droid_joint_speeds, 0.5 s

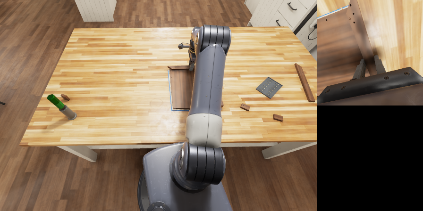R joints 20 69 45 0 66 -99, 649 -217 797, 1 0 -100, 98 -19 1, 28. Torso joints 471. Base. Camera 8 138 1481, 50 -11 -86, -22 -98 0

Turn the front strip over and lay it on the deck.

[0.00, 0.02, -0.01, 0.01, 0.00, -0.01, 0.84, 0.000, 0.000, 0.000, 0.000]
